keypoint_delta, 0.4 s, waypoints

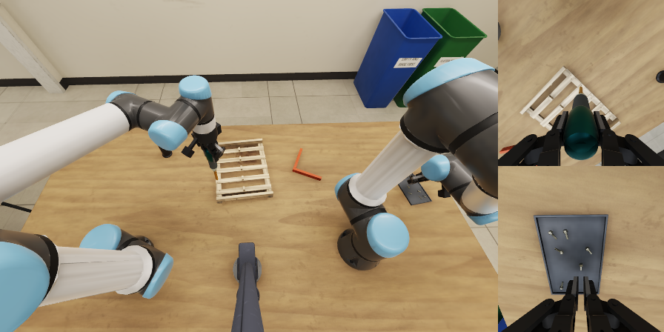R 705 798 431, -4 98 20, -98 0 -18, 7. L -138 625 445, -1 100 -1, -79 0 61, 37. Camera 850, 0 85 53, 100 0 0

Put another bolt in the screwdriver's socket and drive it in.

R499510500505499500496499500 L498507501509499494493499506
